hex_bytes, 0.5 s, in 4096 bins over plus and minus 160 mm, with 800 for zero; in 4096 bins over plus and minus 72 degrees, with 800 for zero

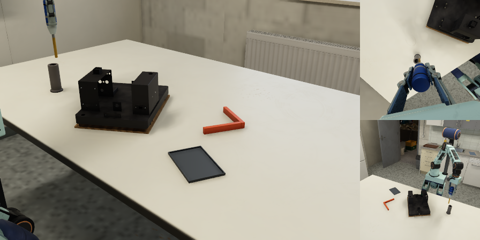R -451 239 1363, 0 100 0, 42 0 -91, 36. Base. Camera 514, 0 42 91, 100 0 0

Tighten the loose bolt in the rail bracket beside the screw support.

999A7375E800800800CEC800800800
